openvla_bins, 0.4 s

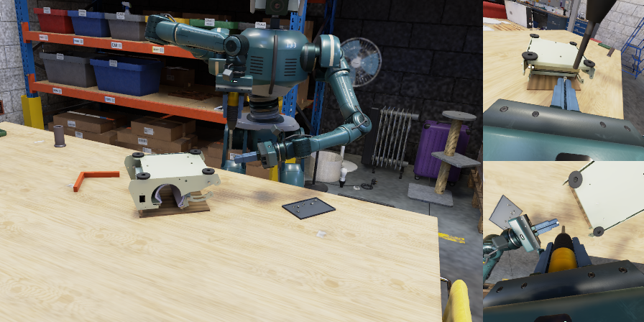R -29 -148 1256, -7 94 35, -100 -7 -2, 35. L -12 -5 1295, -98 18 -1, -8 -36 93, 2. Base. Camera 579, 6 -94 -35

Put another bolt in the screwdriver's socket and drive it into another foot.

138 132 127 128 128 128 0 128 128 128 128 128 128 0 128 128 128
